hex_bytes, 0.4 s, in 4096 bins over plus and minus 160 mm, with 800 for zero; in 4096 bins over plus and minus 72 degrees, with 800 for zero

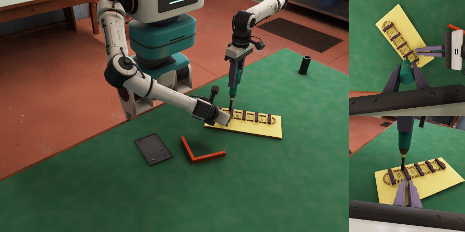R 229 825 1004, 50 63 59, 76 0 -65, 9. L 253 687 1065, 0 100 0, -66 0 -75, 35. Base. Camera 854, 1 63 78, 100 -1 0

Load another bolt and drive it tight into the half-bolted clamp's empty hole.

800800800800800800ED47FE80082E800800800CF8800800800
